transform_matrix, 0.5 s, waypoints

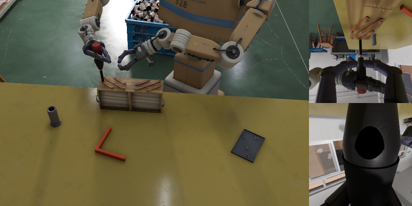R 593 -138 1055, 56 83 6, -83 55 9, 0, tips 0 24 142, 0 31 157. L 496 -135 981, 55 -67 -50, 77 64 0, 11, tips 0 14 130, 0 -14 130. Base. Camera 1282 576 1781, -60 -39 -70, -56 83 1
right matrix: -0.045 -0.826 0.561 0.593 0.102 0.555 0.826 -0.138 -0.994 0.094 0.060 1.055; gripper: 0.000; thumb: 0.000 0.024 0.142; index: 0.000 0.031 0.157
left matrix: -0.321 0.769 0.553 0.496 0.385 0.639 -0.666 -0.135 -0.865 -0.001 -0.501 0.981; gripper: 0.011; thumb: 0.000 0.014 0.130; index: 0.000 -0.014 0.130
base: 0.000 0.000 0.000

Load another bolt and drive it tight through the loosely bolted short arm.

right matrix: -0.066 -0.824 0.562 0.593 0.151 0.549 0.822 -0.139 -0.986 0.139 0.088 1.048; thumb: 0.012 0.057 0.108; index: -0.011 -0.031 0.134
left matrix: -0.320 0.769 0.553 0.497 0.385 0.639 -0.665 -0.135 -0.865 0.000 -0.501 0.981
